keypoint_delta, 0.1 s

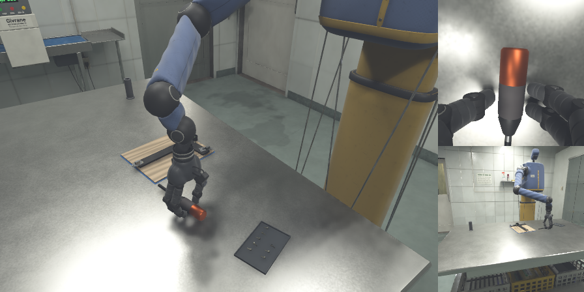R -97 645 672, 1 100 -1, -67 0 -75, 42, tips 0 -33 177, 15 31 179, -15 31 178. Base. Camera 669, 0 54 84, 100 0 0

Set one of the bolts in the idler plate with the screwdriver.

R500500500497500496503500503t500500500i500500500m500500500 B500500500
